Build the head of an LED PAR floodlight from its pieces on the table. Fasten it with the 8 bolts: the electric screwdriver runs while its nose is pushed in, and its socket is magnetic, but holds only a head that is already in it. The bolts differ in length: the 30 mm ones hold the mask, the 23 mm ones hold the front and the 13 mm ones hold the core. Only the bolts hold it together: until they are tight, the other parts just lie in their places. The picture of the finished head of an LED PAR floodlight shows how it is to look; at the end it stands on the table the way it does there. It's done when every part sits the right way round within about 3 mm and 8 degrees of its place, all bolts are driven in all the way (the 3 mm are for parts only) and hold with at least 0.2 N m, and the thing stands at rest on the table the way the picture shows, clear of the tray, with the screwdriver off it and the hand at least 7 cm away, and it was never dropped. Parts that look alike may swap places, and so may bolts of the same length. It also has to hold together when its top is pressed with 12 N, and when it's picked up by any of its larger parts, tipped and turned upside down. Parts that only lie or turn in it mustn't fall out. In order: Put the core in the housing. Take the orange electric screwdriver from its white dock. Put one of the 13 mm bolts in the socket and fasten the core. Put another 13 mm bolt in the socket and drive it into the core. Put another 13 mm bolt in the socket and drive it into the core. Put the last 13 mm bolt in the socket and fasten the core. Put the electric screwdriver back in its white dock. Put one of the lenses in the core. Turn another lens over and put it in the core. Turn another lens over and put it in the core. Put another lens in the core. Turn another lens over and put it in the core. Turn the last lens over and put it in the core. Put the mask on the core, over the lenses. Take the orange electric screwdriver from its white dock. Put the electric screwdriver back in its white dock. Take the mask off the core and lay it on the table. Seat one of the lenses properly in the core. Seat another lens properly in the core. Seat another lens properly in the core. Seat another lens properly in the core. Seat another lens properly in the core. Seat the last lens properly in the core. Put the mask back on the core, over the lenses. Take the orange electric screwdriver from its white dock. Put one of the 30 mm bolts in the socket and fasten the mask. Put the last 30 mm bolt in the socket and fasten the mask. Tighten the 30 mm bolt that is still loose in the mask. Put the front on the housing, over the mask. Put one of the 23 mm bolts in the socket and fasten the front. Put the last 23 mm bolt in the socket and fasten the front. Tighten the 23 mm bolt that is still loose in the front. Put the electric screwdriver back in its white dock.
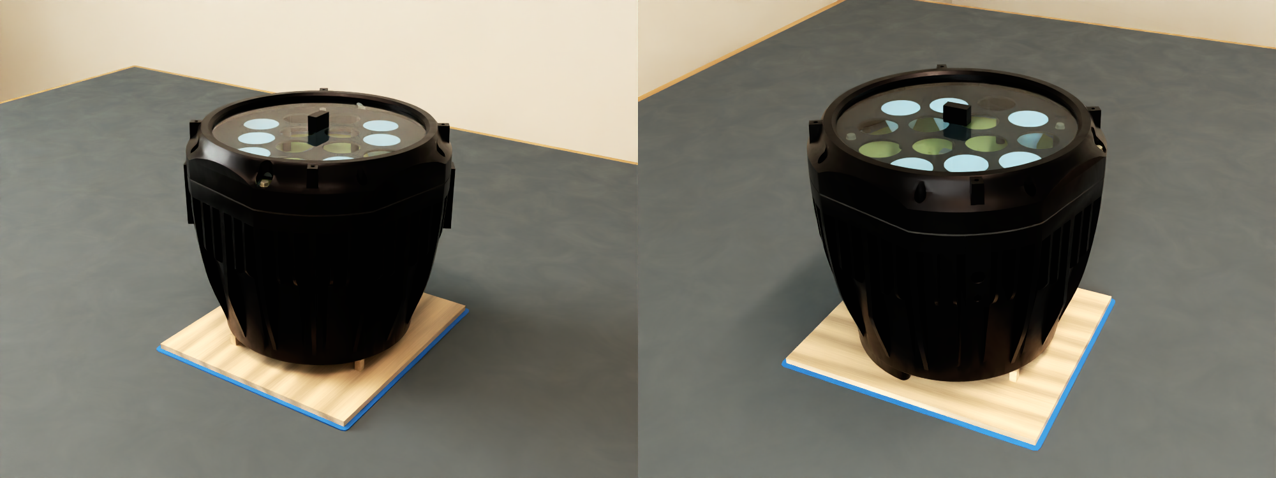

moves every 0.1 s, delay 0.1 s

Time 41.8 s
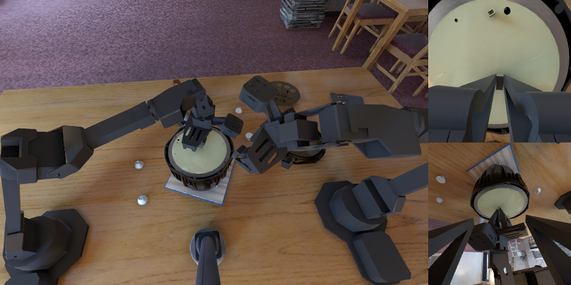C554 R512590312451577540433496426066 L488623336505600495530503595008 E494554

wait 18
L499472501503499494500
hold
L499472501503498494500
hold
hold
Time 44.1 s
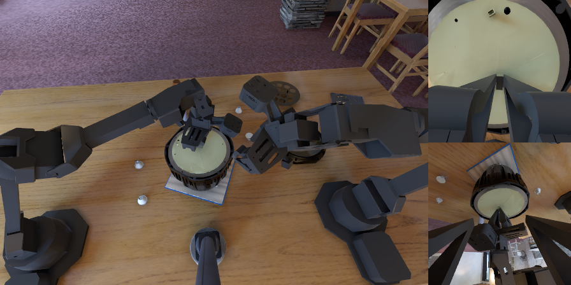C554 R512590312451577540433496426066 L488623336506600495529503596008 E494554

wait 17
L500474501
L500476501503499495515
L499477501503499495507
L499480501502499496500
L499483501
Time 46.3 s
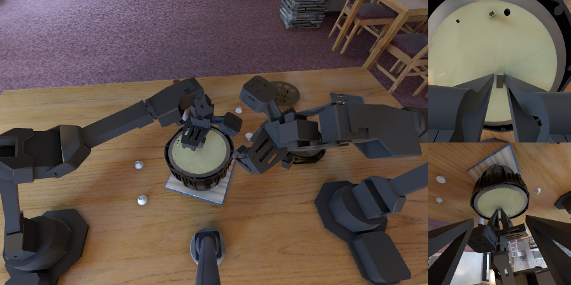C554 R512590312451577540433496426066 L488622336506600495528503596015 E494554

L499486501
hold
hold
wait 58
R503491503501500502500 L500482502
R508492509500502501500 L501478502
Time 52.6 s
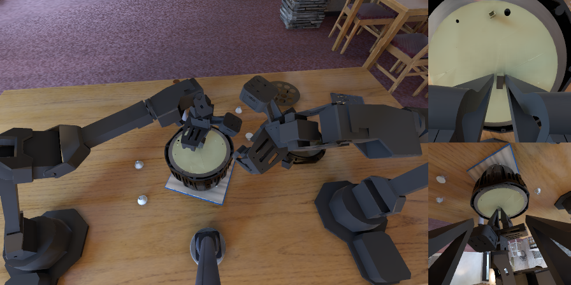C554 R512590312451577540433496426066 L488623336506600495528503596015 E494554

R516494518500504499500 L501473503502499496500
R526497530500508498500 L501469504502498495500
R535500540500511496500 L498466504500495494500
R543502547500513494500 L493460504497490493500
R546505552499514492500 L487458505492483491500
